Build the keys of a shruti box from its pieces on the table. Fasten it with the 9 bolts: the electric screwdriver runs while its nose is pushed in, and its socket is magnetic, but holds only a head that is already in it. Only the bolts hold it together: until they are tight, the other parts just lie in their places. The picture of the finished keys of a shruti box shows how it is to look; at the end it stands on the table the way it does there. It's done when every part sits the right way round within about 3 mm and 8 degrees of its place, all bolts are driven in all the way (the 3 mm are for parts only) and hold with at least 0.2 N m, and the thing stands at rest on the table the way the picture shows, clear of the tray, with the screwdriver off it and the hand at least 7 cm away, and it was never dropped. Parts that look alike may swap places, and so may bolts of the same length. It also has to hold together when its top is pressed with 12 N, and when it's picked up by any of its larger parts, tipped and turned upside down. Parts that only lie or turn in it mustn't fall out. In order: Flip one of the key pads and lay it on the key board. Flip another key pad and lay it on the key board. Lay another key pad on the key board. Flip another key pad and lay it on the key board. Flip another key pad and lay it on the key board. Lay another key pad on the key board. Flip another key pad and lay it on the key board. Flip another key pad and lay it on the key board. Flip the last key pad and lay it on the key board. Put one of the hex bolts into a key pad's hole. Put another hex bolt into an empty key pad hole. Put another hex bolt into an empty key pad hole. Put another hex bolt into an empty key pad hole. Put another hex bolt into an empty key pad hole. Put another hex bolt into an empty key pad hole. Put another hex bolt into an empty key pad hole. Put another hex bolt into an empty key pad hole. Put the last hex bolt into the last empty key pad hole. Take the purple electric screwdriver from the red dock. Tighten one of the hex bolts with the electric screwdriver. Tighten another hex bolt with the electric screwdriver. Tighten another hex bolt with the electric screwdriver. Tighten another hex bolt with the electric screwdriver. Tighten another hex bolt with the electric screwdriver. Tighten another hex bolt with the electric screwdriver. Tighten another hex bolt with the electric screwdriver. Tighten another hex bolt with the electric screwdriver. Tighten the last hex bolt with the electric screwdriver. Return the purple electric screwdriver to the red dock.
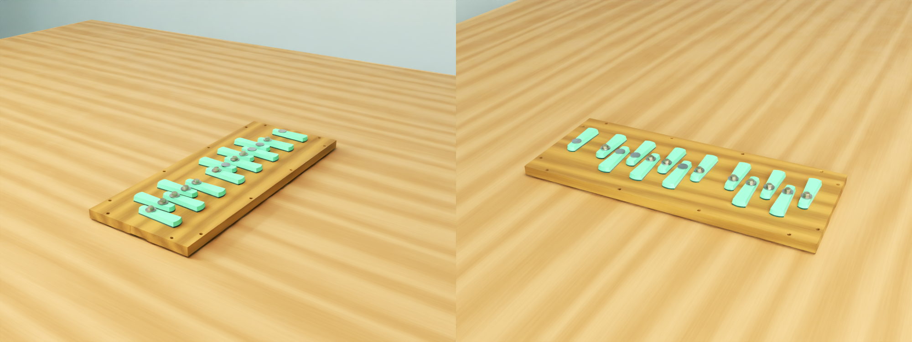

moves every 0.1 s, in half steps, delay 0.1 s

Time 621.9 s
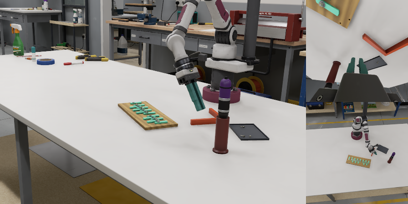C516 R549593562535588468567500575011

R567504497523504522500
R563502499523504522500
R562502501523504522500
R562508504524506521500
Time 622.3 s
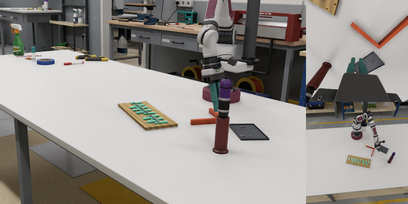C516 R564593562516597484569501573011

R561514508524506521500
R560518513526504522500
R561524515525504523500
R561536515523506522500
